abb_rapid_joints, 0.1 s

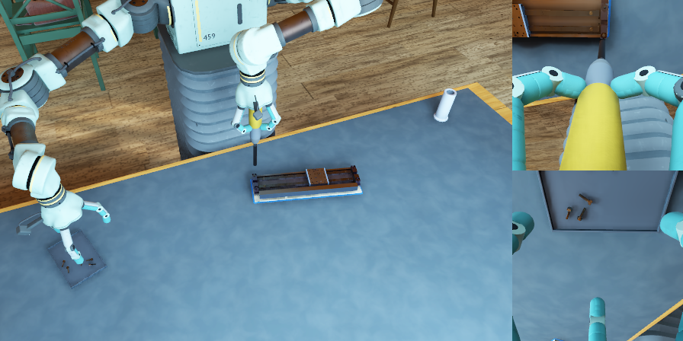R joints 63 67 -65 77 -126 103 -14, 481 -510 82, 1 11 -99, -98 19 1, 121, tips 0 -69 147, 59 34 147, -59 34 147. L joints 111 8 -106 107 -100 89 -8, 408 -20 218, 1 4 -100, 27 -96 -4, 25, tips 0 21 131, 17 -10 132, -17 -11 131. Torso joints 344. Base. Camera 1218 -331 986, -63 24 -73, 36 93 0
T_ROB_R: MoveAbsJ [62.5,66.7,-65.2,76.6,-126.3,103.5,-13.8], vmax, fine, tool0;
T_ROB_R: g_MoveTo 120.6;
T_ROB_R: Set_thumb [0.0,-68.8,147.2];
T_ROB_R: Set_index [59.0,33.9,146.9];
T_ROB_R: Set_middle [-59.0,33.9,147.1];
T_ROB_L: MoveAbsJ [110.8,8.5,-105.7,106.8,-100.3,89.5,-7.9], vmax, fine, tool0;
T_ROB_L: g_MoveTo 24.7;
T_ROB_L: Set_thumb [0.0,21.2,131.5];
T_ROB_L: Set_index [17.3,-9.6,132.2];
T_ROB_L: Set_middle [-17.2,-10.5,131.4];
Set_torso [344.1];
Set_base [0.0,0.0,0.0];

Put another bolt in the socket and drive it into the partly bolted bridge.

T_ROB_R: MoveAbsJ [64.9,65.4,-67.8,71.2,-130.8,103.4,-17.7], vmax, fine, tool0;
T_ROB_R: g_MoveTo 128.6;
T_ROB_R: Set_thumb [0.0,-72.8,147.2];
T_ROB_R: Set_index [63.0,36.9,146.9];
T_ROB_R: Set_middle [-63.0,36.9,147.1];
T_ROB_L: MoveAbsJ [110.9,8.5,-105.6,106.8,-100.2,89.6,-7.9], vmax, fine, tool0;
T_ROB_L: g_MoveTo 10.2;
T_ROB_L: Set_thumb [0.0,7.2,122.3];
T_ROB_L: Set_index [-2.0,2.1,116.8];
T_ROB_L: Set_middle [1.5,-0.3,117.3];
Set_base [0.0,-0.1,0.0];
